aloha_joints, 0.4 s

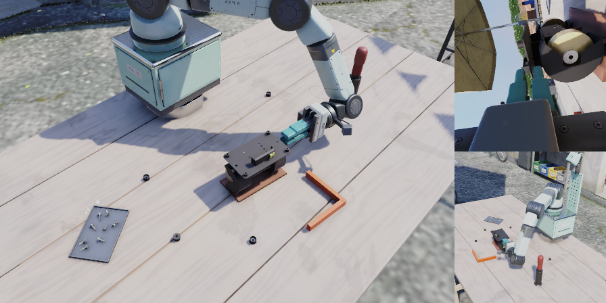R joints -33 85 -5 66 -51 105 -115, 446 29 106, -15 -99 -1, 0 1 -100, 11. Camera 879 -612 814, -51 49 -71, 70 71 -1
[-0.574, 1.487, -0.080, 1.160, -0.889, 1.830, -2.001, 0.12]

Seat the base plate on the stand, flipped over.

[-0.571, 1.481, -0.081, 1.175, -0.890, 1.822, -1.995, 0.12]
